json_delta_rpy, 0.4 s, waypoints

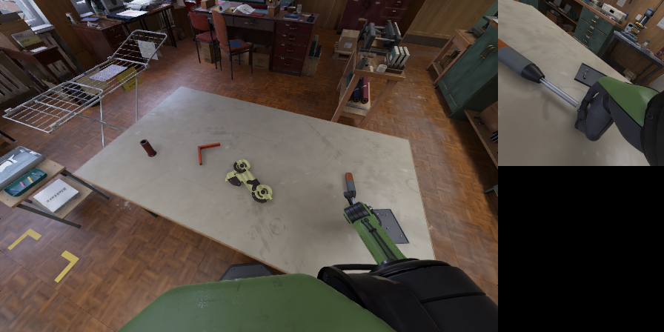R 323 -505 754, 14 -1 -99, -11 -99 0, 0, tips 18 41 104, 20 54 106, 7 44 63, -10 42 56. Base. Head -5 54. Camera 122 -6 1505, 59 -5 -81, -9 -100 0

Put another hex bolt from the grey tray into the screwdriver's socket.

{"arm": {"position": {"x": 0.1, "y": -0.2, "z": 9.1}, "rotation": {"roll": -0.5, "pitch": 0.0, "yaw": 0.0}, "thumb": {"thumb_x": 0.0, "thumb_y": 1.0, "thumb_z": -0.1}, "index": {"index_x": -0.2, "index_y": -1.9, "index_z": -0.7}, "middle": {"middle_x": 0.0, "middle_y": 0.0, "middle_z": 2.0}, "ring": {"ring_x": 0.0, "ring_y": 0.0, "ring_z": 2.0}}}
